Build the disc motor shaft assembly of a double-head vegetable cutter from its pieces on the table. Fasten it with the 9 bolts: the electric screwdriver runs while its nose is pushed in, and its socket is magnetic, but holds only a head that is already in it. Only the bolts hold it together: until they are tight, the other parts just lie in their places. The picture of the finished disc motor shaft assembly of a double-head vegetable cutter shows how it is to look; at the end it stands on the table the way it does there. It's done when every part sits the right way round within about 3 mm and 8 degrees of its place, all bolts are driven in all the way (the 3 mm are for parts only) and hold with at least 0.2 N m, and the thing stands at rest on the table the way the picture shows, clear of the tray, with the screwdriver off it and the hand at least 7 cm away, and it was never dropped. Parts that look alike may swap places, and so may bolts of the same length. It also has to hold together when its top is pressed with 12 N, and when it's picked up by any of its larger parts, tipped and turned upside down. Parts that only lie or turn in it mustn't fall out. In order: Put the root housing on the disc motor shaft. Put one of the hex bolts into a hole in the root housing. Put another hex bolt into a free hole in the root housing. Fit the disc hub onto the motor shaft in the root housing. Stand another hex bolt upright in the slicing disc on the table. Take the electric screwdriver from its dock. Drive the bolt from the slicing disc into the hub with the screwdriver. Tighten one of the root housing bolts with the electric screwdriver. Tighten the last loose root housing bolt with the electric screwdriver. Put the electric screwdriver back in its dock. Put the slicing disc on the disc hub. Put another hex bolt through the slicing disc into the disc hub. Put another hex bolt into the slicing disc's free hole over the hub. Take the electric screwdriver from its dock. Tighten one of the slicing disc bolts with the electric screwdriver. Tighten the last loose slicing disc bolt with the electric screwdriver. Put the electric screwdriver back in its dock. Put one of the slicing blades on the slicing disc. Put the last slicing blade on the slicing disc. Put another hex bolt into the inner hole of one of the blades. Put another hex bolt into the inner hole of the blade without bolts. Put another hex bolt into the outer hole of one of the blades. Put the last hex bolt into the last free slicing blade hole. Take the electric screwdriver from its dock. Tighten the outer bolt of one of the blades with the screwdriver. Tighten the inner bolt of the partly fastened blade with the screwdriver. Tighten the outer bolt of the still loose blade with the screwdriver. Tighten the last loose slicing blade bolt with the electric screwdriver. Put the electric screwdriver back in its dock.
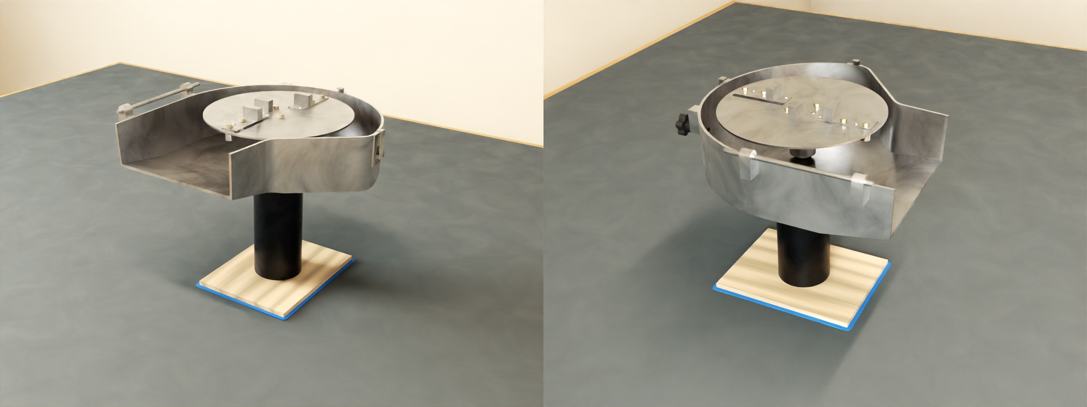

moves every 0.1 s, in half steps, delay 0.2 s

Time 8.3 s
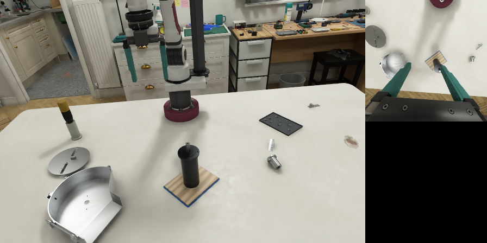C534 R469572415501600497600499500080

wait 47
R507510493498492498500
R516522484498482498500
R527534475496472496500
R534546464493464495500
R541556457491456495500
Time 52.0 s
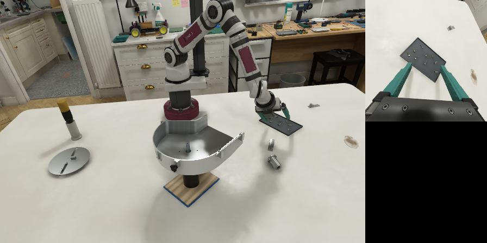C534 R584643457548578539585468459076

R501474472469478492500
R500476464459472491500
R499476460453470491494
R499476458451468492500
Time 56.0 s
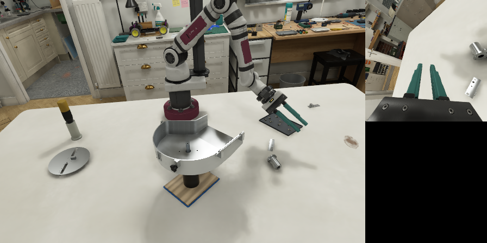C534 R591629415563550441432573490020

R515530543461460525500
R511530547460460521500
R508530549460458521500
R508530553460458521500
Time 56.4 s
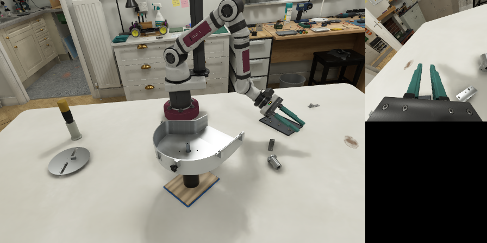C534 R595634424571545446430550449020

R507532560460458519500
R503532562463458514500
R501530558467462512500
R499528546473470509500
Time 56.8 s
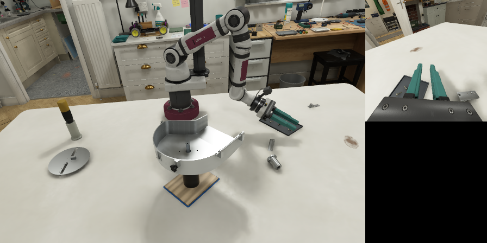C534 R597640437580541456446519418020

R498526532483480506500
R498518518492488503500
hold
R500502502
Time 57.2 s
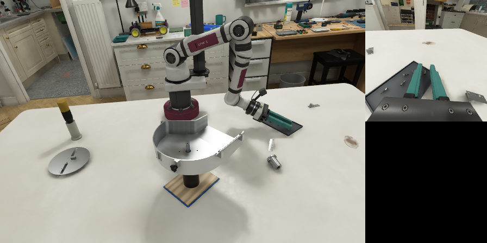C534 R597646447585539465462501408020

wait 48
R500500500500500500492
R500504498498504500500
R500508498498506500500
R500510498500504500500
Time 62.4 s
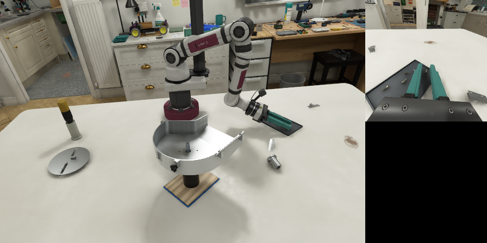C534 R597647447586539466463501407020

R500510498
R498510500
R498508500
R500506500
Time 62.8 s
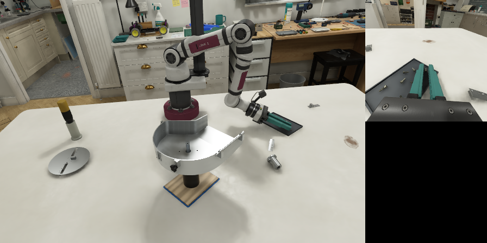C534 R597649447585539464460500408012

R500506500
hold
hold
R500500500500500500488
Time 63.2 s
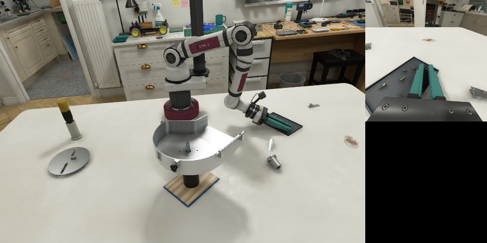C534 R597650447585539464460500408012

hold
hold
hold
hold
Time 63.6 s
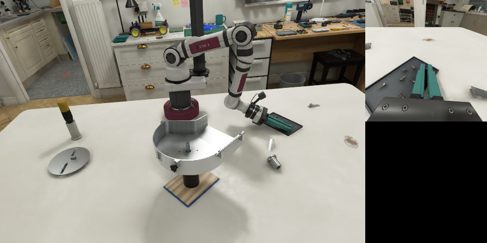C534 R597650447585539464460500408006

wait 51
R495490494502504502500
R486476487506508501500
R473462475512518501500
R459452458522530501500
R452446447532540496500
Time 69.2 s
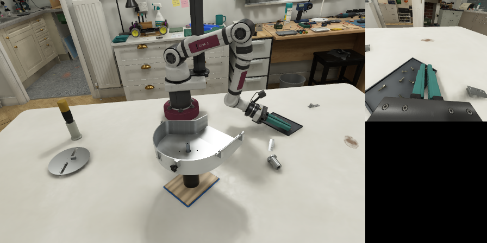C534 R595648446583541462458502409006

R449444439537546492500
R449446439539548487500
R449452441541548485500
R449454445540546483500
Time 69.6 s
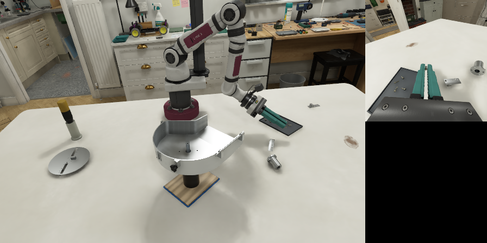C534 R585637434573548451436522426006

R450456447538546481500
R450458451538548480500
R451460457538548478500
R449462460538548478500
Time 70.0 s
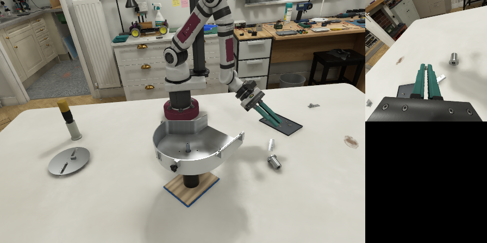C534 R573627422561556444421549462006

R445464460538548478500
R443466462536548478500
R442468464536550478500
R440470467536550480500
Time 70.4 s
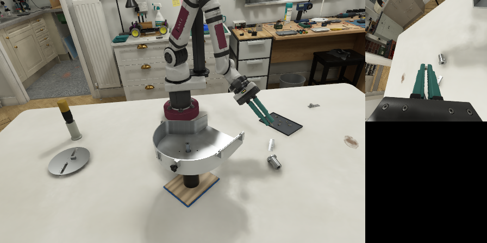C534 R560619413551563442426567507006

R436472467534550480500
R432474470532552480500
R428476472530554482500
R426480472530554482500
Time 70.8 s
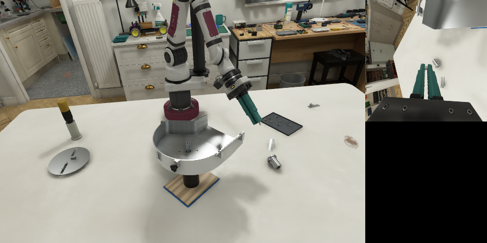C534 R547614406541571443448570549006

R425484474530554482500
R421488477528556485500
R419490477529558487500
R417492477527558487500
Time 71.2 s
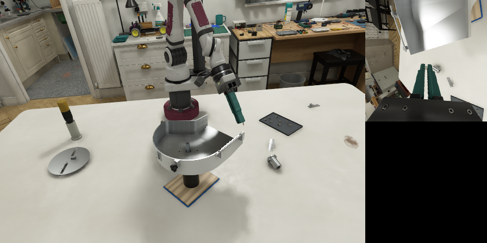C534 R531609402530579446484560579006

R420492483527558487500
R422494487525558489500
R424496489525558489500
R426498488525558489500
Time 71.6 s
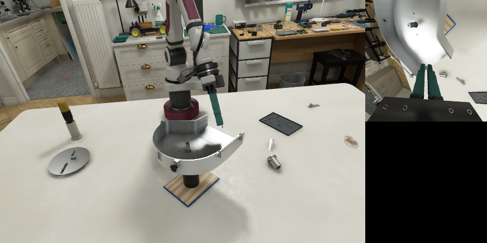C534 R514608399518587454526541587006

R428500490525560489500
R430502488523560489500
R433504482523558487500
R443514474521554488500
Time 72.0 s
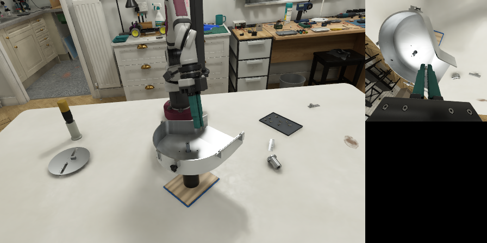C534 R499607398509593465565521573006

R454526465517546488500
R468534465509532491500
R483536478504518496500
R495526489500508498500
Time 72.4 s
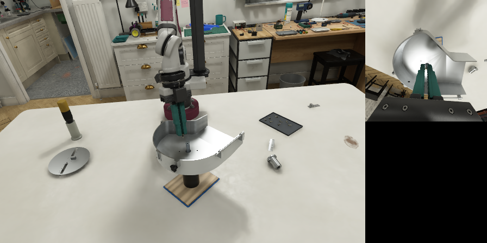C534 R487610393508597477590503544006

R500512496
R500502498500500500500
hold
R500500500
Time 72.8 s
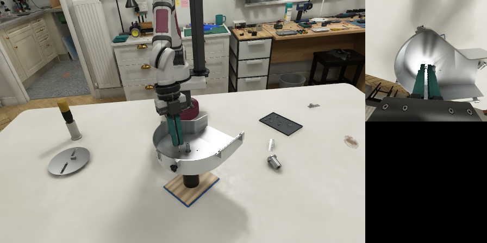C534 R485616391508597478593500536006

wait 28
R500504500502500498500
R500508498502500496500
R500510498501500494500
R500510500
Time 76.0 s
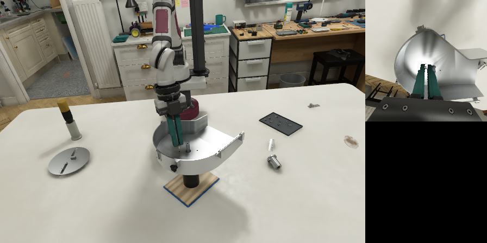C534 R485616390509597479593499536006

R500510500
hold
R502506500
R500506500
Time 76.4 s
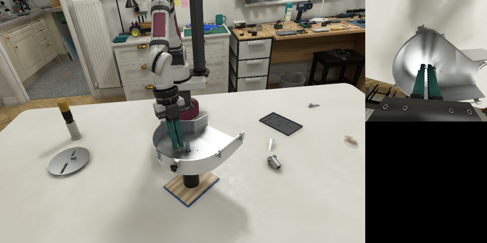C534 R485618390512597479593497537006

R500506500
R498512500
R500514500
R500514500
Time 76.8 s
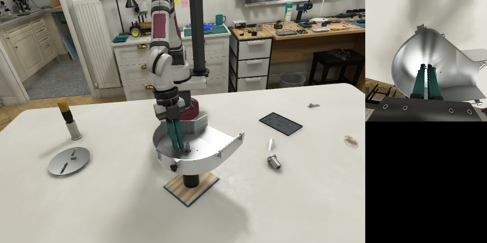C534 R485619390512597479593496536006

R500514500502500502500
hold
hold
hold
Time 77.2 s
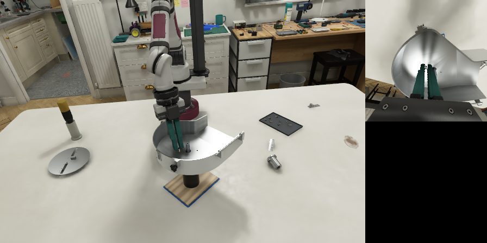C534 R485619390512597479593497536006

hold
hold
R500512500
R500508500
R500504500
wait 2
R498504502
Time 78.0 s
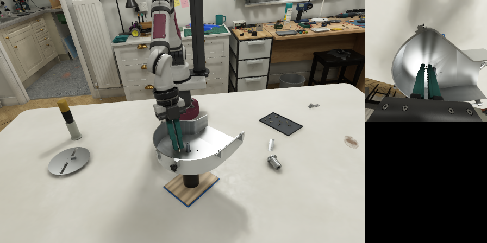C534 R485619390511597479593497536006

hold
R500506502
R500510500
R500512500
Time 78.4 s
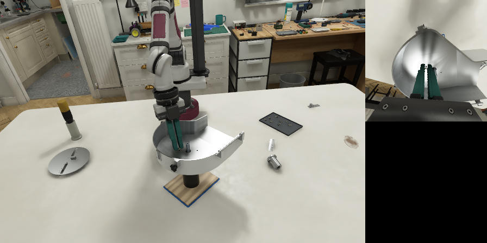C534 R485619390511597479593497536006

hold
R500514502
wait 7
R500512500
R500506498
R500504498
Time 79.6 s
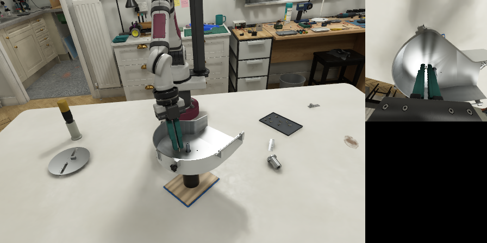C534 R485619390512597479593497536006

R502504500
hold
R504502502
hold
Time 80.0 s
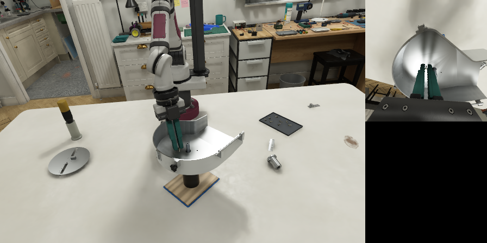C534 R485619390511597480593497536006

R500502502
R498502502
R496502500
R496502498
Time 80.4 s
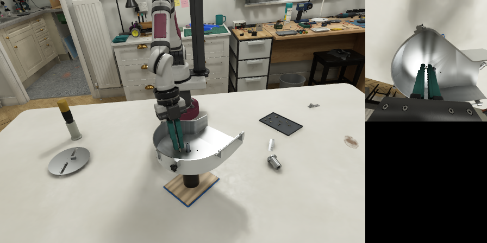C534 R485619390511597479593497536006

hold
R500502498
R502502496
hold
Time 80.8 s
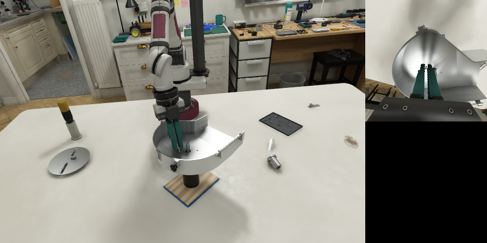C534 R485619390511597480593497536006

R502508498
R502512500
hold
hold
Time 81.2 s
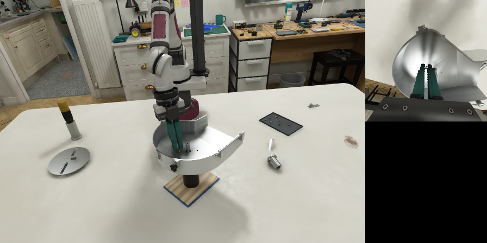C534 R485619390511597480593497536006

hold
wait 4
R502500498500500500514
R502500498500500500506
hold
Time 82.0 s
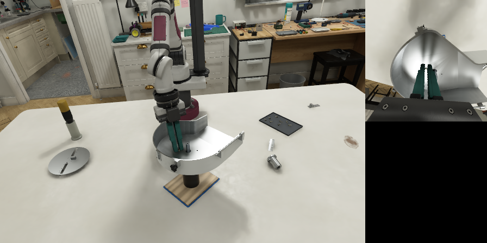C534 R485620390511597480593497536006

hold
R500500500
hold
hold
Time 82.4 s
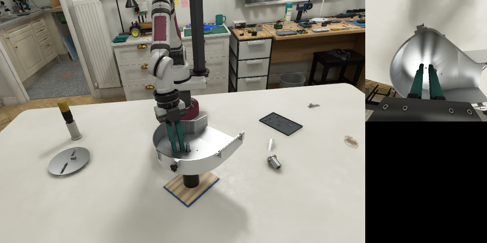C534 R485620390511597480593497536012

hold
hold
hold
hold
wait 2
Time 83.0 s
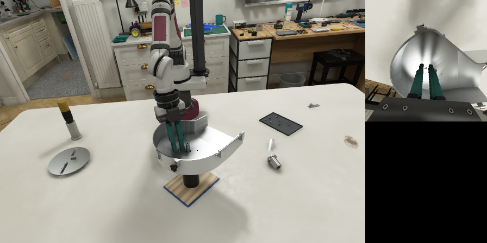C534 R485620390511597480593497536012

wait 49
R500488502
R500470504
R510454515502502498500
R528446529504502496504
R555452538509502493500
R581468543517502490503
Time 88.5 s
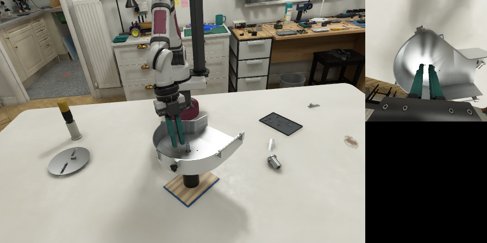C534 R486614392511597480593496536012

R598488547523502489500
R604500548527500489500
R602510551529500489500
R601514555529500491500
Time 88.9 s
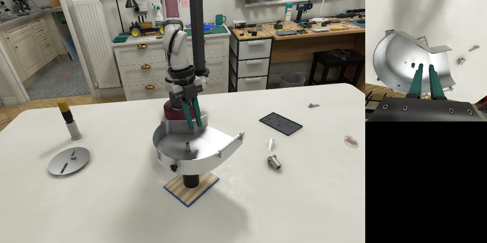C534 R502607401517598490594488533015

R599520557532500494505
R597526555532502498504
R591530560534502500500
R586532565534502500500
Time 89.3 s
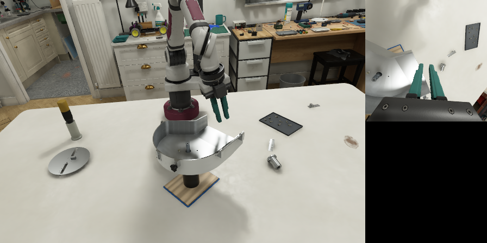C534 R524609412521597511593477529015

R582536565533504504500
R578542563533504508500
R574546564533504510500
R572548566534506512504
